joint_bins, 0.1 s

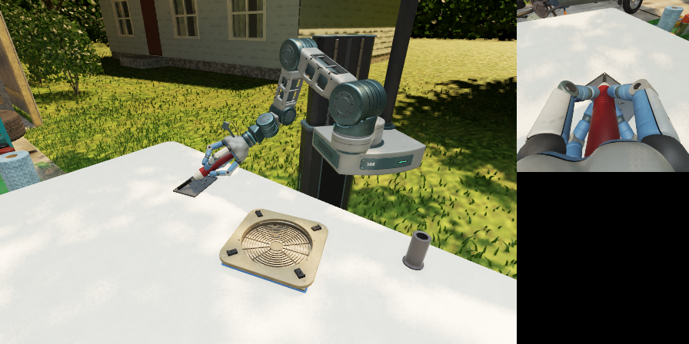R joints 39 116 59 112 -59 -6 60, -28 -517 73, 18 -85 -49, -76 20 -62, 27, tips 0 -21 156, 24 0 156, 0 25 156, -23 0 157. Torso joints 590. Base. Camera 879 -498 523, -87 15 -47, 17 98 0

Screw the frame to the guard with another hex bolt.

125 130 128 126 129 127 118 19 128 128 128 128 128 128 128 128 129 128 128 128 128 128 128 128
